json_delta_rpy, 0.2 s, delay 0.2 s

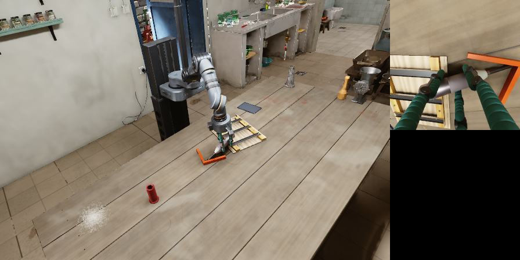R 610 -146 811, -1 14 -99, 43 -89 -13, 52. Base. Camera 1295 -894 1657, -64 51 -58, 67 73 -10

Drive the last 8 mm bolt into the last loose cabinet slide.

{"arm": {"position": {"x": -0.3, "y": 6.7, "z": 4.0}, "rotation": {"roll": 0.0, "pitch": -0.2, "yaw": 0.1}, "grip": 0.10}}
